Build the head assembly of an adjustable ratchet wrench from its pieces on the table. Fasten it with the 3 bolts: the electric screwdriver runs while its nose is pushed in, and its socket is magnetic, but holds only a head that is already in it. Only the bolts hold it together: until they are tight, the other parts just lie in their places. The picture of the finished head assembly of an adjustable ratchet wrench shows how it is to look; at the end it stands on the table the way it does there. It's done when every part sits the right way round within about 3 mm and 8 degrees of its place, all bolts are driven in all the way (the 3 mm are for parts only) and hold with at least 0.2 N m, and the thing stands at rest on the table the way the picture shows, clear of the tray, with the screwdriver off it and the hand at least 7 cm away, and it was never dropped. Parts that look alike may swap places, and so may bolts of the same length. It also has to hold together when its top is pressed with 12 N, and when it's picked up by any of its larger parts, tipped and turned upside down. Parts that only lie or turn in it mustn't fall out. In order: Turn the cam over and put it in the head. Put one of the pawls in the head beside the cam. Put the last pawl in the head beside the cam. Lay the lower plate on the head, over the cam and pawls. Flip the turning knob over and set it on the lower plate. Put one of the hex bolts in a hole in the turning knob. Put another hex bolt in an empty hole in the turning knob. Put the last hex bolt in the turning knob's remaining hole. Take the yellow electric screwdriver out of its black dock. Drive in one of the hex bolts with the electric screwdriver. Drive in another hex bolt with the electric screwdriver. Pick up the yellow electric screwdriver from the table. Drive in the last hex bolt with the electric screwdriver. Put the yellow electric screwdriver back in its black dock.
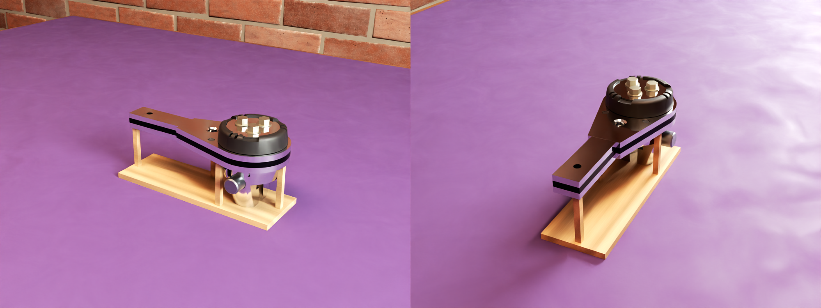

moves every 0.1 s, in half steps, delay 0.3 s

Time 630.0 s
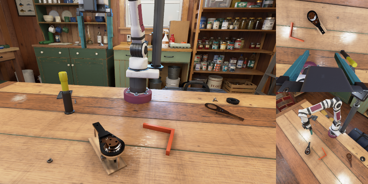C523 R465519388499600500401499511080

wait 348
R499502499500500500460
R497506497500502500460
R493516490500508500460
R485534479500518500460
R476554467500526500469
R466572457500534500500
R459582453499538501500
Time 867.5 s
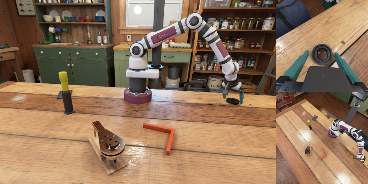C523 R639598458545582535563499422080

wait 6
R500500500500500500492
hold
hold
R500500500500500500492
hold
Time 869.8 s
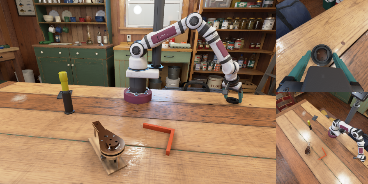C523 R639597458545582535563499422067

R459484470469502508500
R437496453453504515500
R427502446448504521500
R428502447449504522500
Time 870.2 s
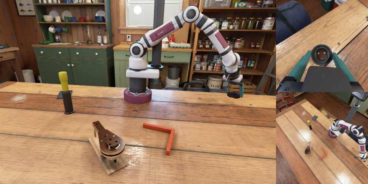C523 R637588456545584530562496421067

R427500449449504525500
R418500443446504531500
R410500435442504538500
R406500430442506544500
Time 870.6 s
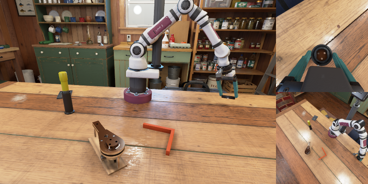C523 R623587446534594498561477425067

R403498433445506546500
R401500437449508551500
R403502439452508556500
R401504440456510561500
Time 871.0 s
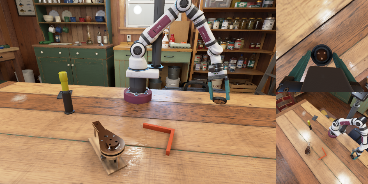C523 R604588433509592461567466434067

R401504443460512562500
R403504447467514563500
R408502453471514562500
R425502461477514554500
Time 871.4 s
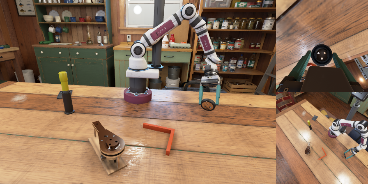C523 R584588420474570434576473441067

R444506471484512541500
R465516484490506524500
R484522493496502510500
R496522499
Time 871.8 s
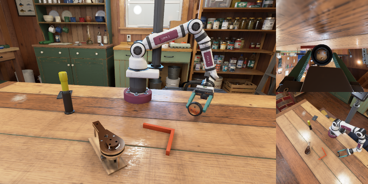C523 R565589410443538427577494436067

R501518501
R504510504
R506506506
R506506506506500497500
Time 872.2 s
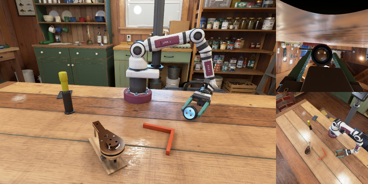C523 R561592408437528428575499434067

R506506506513500490500
R504506504523500480500
R504508504530500473500
R504508504537500466500
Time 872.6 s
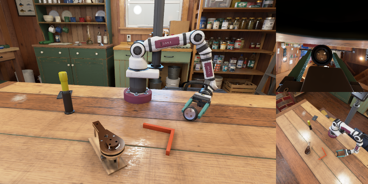C523 R562594409437529428575500434067

R504508504543500463500
R504508507545500461500
R504508507547502459500
R503508506550502459500
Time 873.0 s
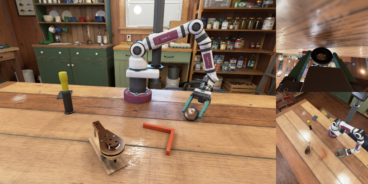C523 R563596410445554436576499434067

R501508504550500459500
R503510503545500461500
R504510504543500463500
R504508501538500468500
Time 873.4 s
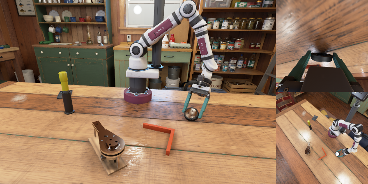C523 R563597411463582457575499434067

R503508500530500473500
R503508500518500482500
R503508500510500490500
R500508500
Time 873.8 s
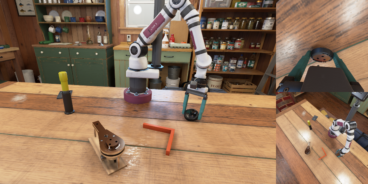C523 R564599412491599490575500434067

R500506500
hold
hold
hold
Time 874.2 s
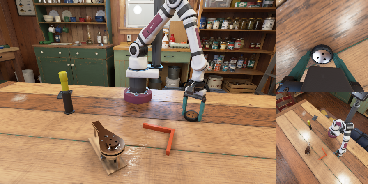C523 R564601412501600499575499434067

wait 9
R500502500500500500514
hold
R500500500
hold
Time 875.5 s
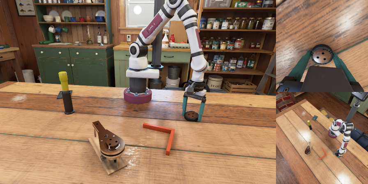C523 R564601412500600499575499434067

hold
R500492500
R500482500500498500500
R500476500500496500500
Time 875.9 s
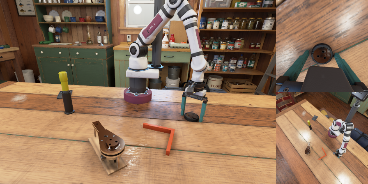C523 R564601412500600499575499434080

R501476501500494500500
hold
R500498500500496500500
R500504500
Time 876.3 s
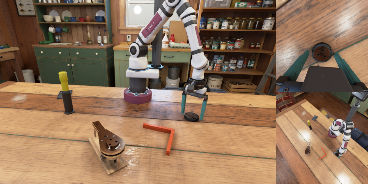C523 R564599412500600499576499435080

hold
hold
hold
hold
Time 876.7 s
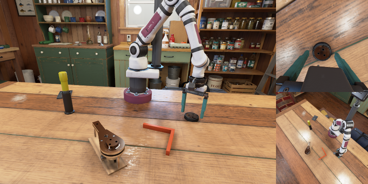C523 R564597412500600499578499437080

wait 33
R500502500
R500504500500502500500
R500510500500504500500
R500518500500506500500
R501518501500508500500
R501512501
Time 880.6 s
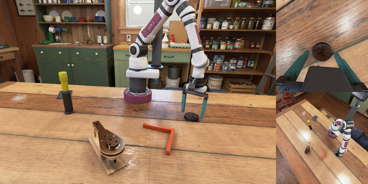C523 R564597412500600499577499437080

hold
R500502500
hold
hold
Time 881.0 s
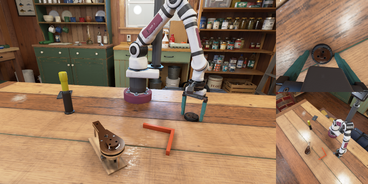C523 R565600413500600499575499433080

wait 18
R500500500500500500460
R500500500500500500460
R500500500500500500460
R500500500500500500460
R500500500500500500490
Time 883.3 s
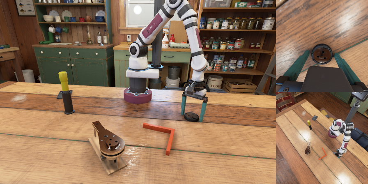C523 R565601413500600499575499433079

R500500500500500500490
R500494500500500500490
R500480500
R501468499500502500500
R499464496501506501500
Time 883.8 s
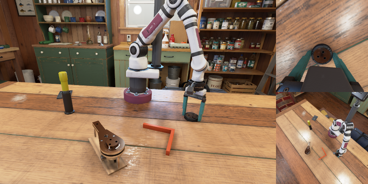C523 R565601413500600499575499433066

R492466491501516501500
R482476484500532500500
R472484477500548500500
R462482470500562500500
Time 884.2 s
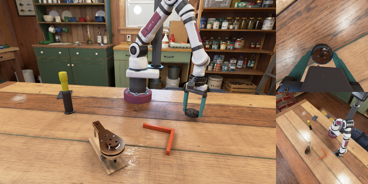C523 R564595412500600499573499432066

R456480464500570500500
R455480463500574503500
R454480462500576503500
R454480462500576503500
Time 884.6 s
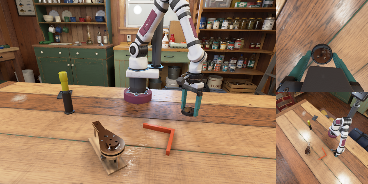C523 R557590407501600500541499409066

R454480462499576501500
R455482463499576501500
R455482463500576503500
R455482463500576503500
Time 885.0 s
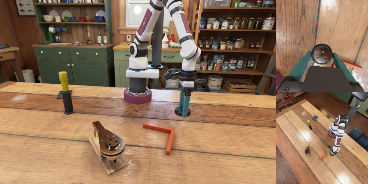C523 R548586399501600500487500401066

R454482462499576501500
R454484462499576501500
R454486462500576503500
R452486463500576503500
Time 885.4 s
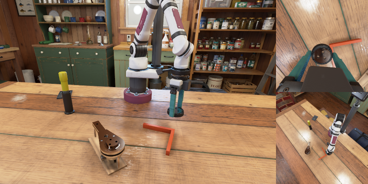C523 R538582391500600500436500423066

R454486462499578501500
R454488462499576501500
R454490462500576500500
R455492460499576501500
